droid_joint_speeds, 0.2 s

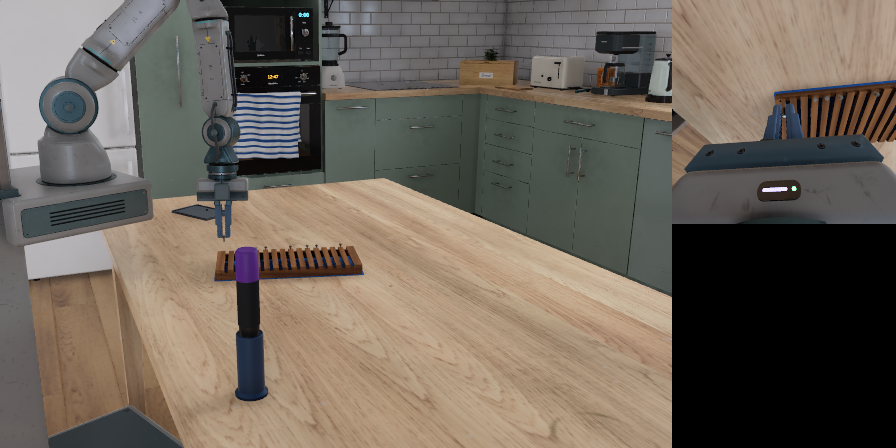R joints 25 37 -12 140 19 4 75, 297 -204 68, -7 -7 -99, 79 -62 -1, 6. Torso joints 566. Base. Camera -593 -1488 513, 67 69 -27, 72 -69 0

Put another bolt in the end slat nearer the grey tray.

[0.13, 0.06, 0.08, 0.04, -0.04, -0.10, -0.07, 1.00, 0.000, 0.000, 0.000, 0.00]
